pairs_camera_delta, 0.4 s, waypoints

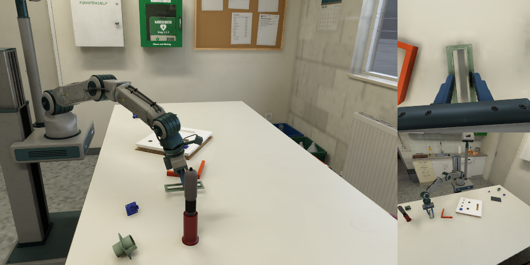R -48 177 1040, 24 89 39, 21 34 -92, 36. Base. Camera 569, 2 -94 -34

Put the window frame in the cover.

position x=-6 y=-45 z=+86 rotation rx=+0.6 ry=-22.7 rz=-8.1 grip=-10 | base forward=+0 left=+0 turn_left=+0.0
